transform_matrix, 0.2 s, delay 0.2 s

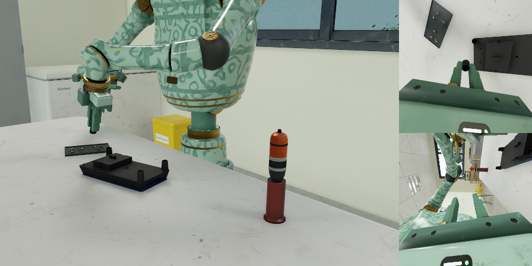R 325 -62 238, 0 100 0, 26 0 -96, 34. L 484 68 137, -5 -37 -93, 4 93 -37, 17. Base. Camera 968 1070 395, -64 -72 -25, -75 66 0
right matrix: 0.964 0.264 0.004 0.325 -0.003 -0.002 1.000 -0.062 0.264 -0.964 -0.001 0.238; gripper: 0.034
left matrix: -0.998 0.039 -0.054 0.484 0.056 0.927 -0.372 0.068 0.035 -0.374 -0.927 0.137; gripper: 0.017
base: 0.000 0.000 0.000

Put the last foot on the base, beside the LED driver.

right matrix: 0.964 0.264 0.003 0.325 -0.003 -0.002 1.000 -0.062 0.264 -0.964 -0.001 0.238
left matrix: -0.847 0.528 -0.064 0.516 0.532 0.846 -0.049 0.082 0.028 -0.076 -0.997 0.097; gripper: 0.000
